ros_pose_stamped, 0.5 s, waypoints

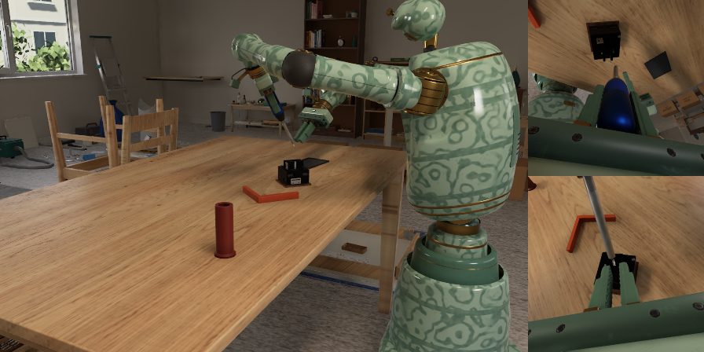R 515 36 146, 31 68 -66, 91 -42 -1, 11. L 560 141 263, -21 -48 -85, 53 -79 31, 34. Base. Camera -71 1533 427, 42 -87 -25, -90 -43 0
right_pose: {position: {x: 0.5152, y: 0.0364, z: 0.1458}, orientation: {x: -0.769, y: -0.490, z: -0.344, w: 0.223}}
right_gripper: {position: 0.0115}
left_pose: {position: {x: 0.5595, y: 0.1406, z: 0.2625}, orientation: {x: 0.930, y: 0.247, z: -0.171, w: 0.211}}
left_gripper: {position: 0.0344}
base: {forward: 0.0000, left: 0.0000, turn_left: 0.000}

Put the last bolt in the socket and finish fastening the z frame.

right_pose: {position: {x: 0.5187, y: -0.0563, z: 0.2120}, orientation: {x: -0.834, y: -0.531, z: -0.128, w: 0.082}}
left_pose: {position: {x: 0.5299, y: 0.1213, z: 0.2626}, orientation: {x: 0.951, y: 0.253, z: -0.113, w: 0.140}}
left_gripper: {position: 0.0001}
